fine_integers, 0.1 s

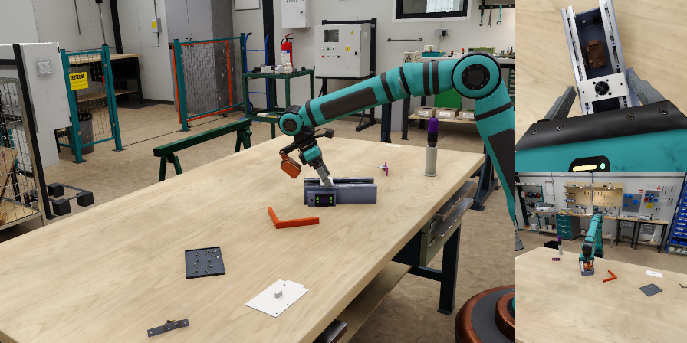R 732 -1 838, -44 -18 -88, -37 93 0, 98. Base. Camera 205 1479 1361, 45 -84 -30, -89 -46 -5
73197,-77,83754,5062,-26074,1271,9765,0,0,0

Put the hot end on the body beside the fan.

73156,-17,84022,5066,-26080,1264,9765,0,0,0
